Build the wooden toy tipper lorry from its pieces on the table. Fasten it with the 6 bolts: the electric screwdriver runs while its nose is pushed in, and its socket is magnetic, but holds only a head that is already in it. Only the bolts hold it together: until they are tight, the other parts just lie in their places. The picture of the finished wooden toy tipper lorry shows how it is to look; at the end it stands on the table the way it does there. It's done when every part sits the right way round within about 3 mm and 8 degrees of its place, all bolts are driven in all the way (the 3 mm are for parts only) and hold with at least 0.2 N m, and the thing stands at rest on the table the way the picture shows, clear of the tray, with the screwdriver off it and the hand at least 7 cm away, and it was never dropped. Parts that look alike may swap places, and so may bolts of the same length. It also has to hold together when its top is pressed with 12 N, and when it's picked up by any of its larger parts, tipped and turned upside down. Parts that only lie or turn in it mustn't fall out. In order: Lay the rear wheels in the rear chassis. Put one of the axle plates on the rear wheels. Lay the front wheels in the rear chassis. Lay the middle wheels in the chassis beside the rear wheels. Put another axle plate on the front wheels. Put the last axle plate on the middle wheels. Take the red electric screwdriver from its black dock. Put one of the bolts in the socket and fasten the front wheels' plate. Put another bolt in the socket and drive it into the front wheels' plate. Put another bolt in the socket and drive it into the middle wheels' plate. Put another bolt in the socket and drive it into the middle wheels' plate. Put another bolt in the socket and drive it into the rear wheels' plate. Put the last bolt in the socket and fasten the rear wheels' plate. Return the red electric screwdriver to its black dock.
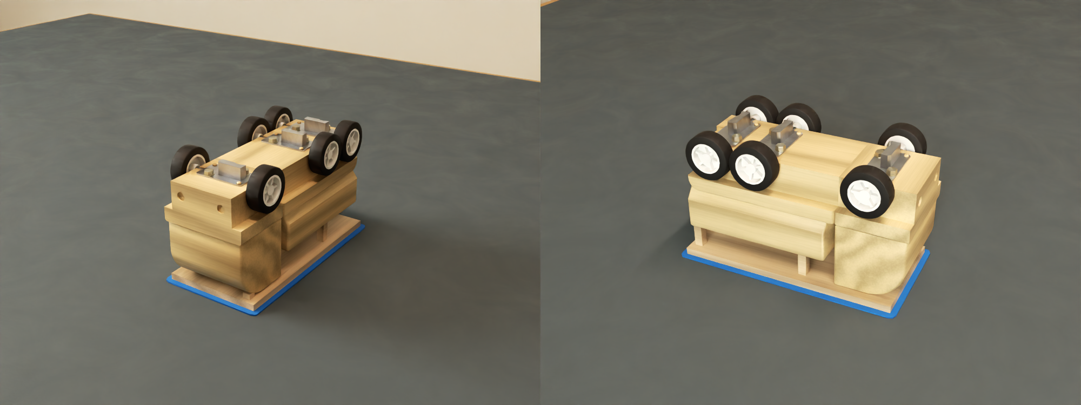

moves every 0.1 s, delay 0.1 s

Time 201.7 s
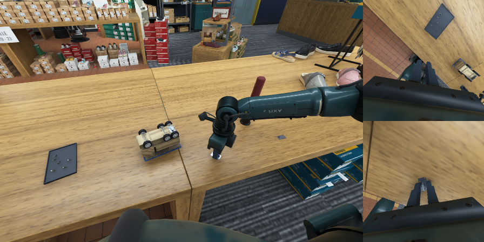C542 R534622339499600502556499583017e599543313 L404555298502600503564496576012e368529240 E484542

hold
R500502500500500500483
hold
hold
hold
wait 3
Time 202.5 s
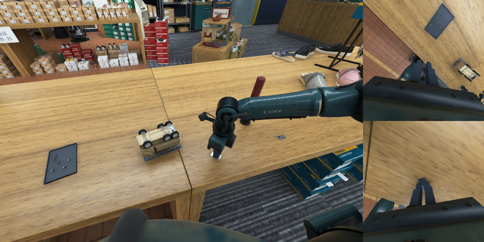C542 R534622339499600502556498583006e599543313 L404555298502600503564496576012e368529240 E484542

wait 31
R500501500
R500498499
R500492499
R498482500
R493476500500502500500e498488502
R485473501500504500500
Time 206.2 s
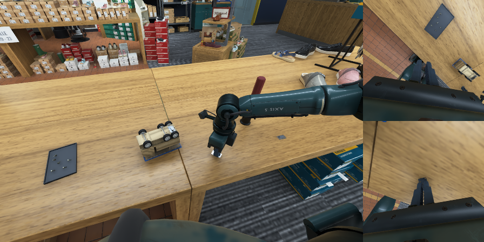C542 R534618339499600502556499583005e599542313 L404555298502600503564496576012e368529240 E484542

R477473502500505500500
R469474502500507500500
R463475502500509500500
R459476503500510500500
R457478504500510500500
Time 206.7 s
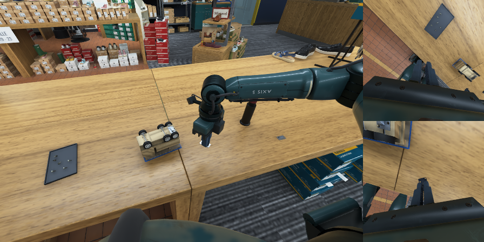C542 R520604339500600503566498575005e589537319 L404556298502600503564496576012e368529240 E484542

R456481504500510501500e460489514
R455483504500511501500
R455485504500511500500
R455487504500511500500
R454489504501511500500
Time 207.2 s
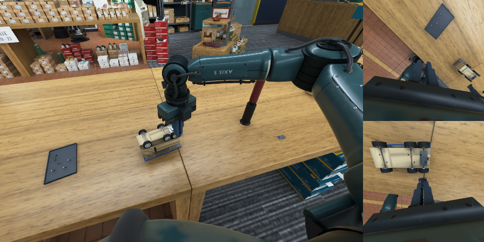C542 R495593342500600502580498560005e567531326 L404555298502600503564496576012e368529240 E484542

R455492503501510500500
R459496502500509501500
R466502501500508501500
R475508501501506501500
R485510501501503500500
